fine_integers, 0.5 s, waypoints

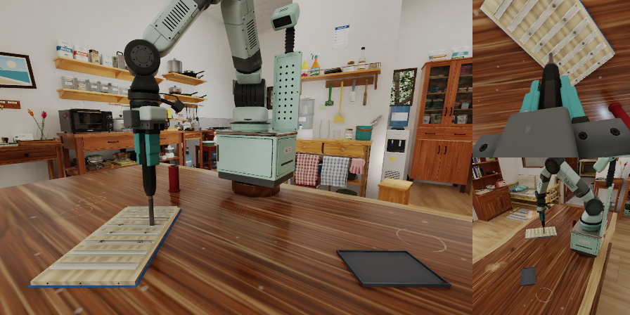R 443 -52 182, 1 0 -100, 3 -100 0, 28. Camera 739 405 270, -82 -55 -16, -56 83 1
44289,-5186,18162,31377,454,80,2845

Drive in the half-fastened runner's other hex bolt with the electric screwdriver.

44226,-5147,17854,31403,440,55,0
